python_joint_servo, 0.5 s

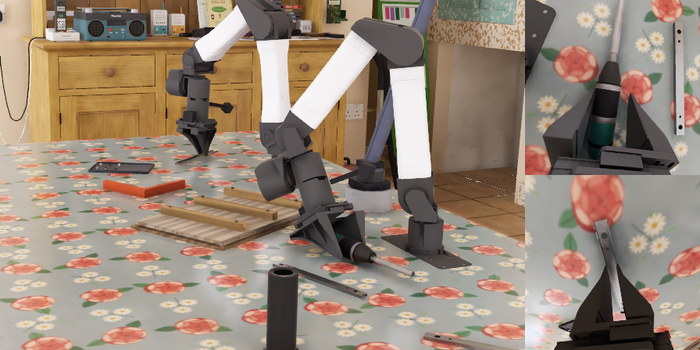R joints -62 6 120 53 86 -102, 169 -571 23, 7 3 -100, -65 76 -2, 14. L joints 36 8 137 61 114 -38, 216 304 19, -8 55 -83, 98 18 3, 52. Camera 938 1542 473, -40 -89 -22, -92 40 2
right.servo_j([-1.084, 0.106, 2.101, 0.933, 1.497, -1.786])
right.gripper.move(0.014)
left.servo_j([0.621, 0.134, 2.383, 1.058, 1.989, -0.670])
left.gripper.move(0.052)

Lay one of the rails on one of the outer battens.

right.servo_j([-0.829, 0.052, 2.043, 1.039, 1.496, -1.725])
right.gripper.move(0.004)
left.servo_j([0.645, 0.123, 2.325, 1.127, 1.973, -0.648])
